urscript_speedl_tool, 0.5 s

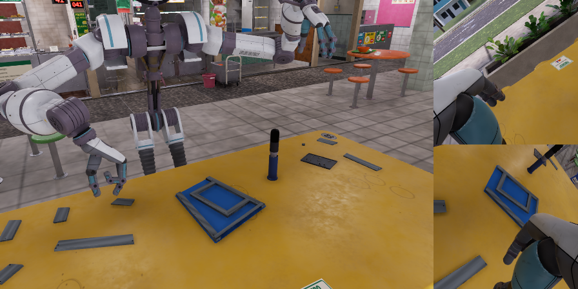R -351 499 774, -10 94 -34, 83 27 48, 19, tips 22 30 153, 23 85 155, 8 54 93. L 367 159 1192, 0 100 0, -43 0 90, 119, tips 21 14 152, 30 -130 154, 6 -130 154. Base. Camera 1458, -1 42 91, 100 3 0

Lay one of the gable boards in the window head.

speedl(in_tool([0.031, -0.032, 0.076, -0.15, 0.07, -0.67]), a=5) # right
rq_move(214) # right
set_thumb([0.000, 0.000, 0.000]) # right
set_index([0.000, 0.000, 0.000]) # right
set_middle([0.000, 0.000, 0.000]) # right
speedl(in_tool([0.000, 0.000, 0.000, 0.00, 0.00, 0.00]), a=5) # left
rq_move(0) # left
set_thumb([0.000, 0.000, 0.000]) # left
set_index([0.000, 0.000, 0.000]) # left
set_middle([0.000, 0.000, 0.000]) # left
set_base([0.000, 0.000, 0.000])
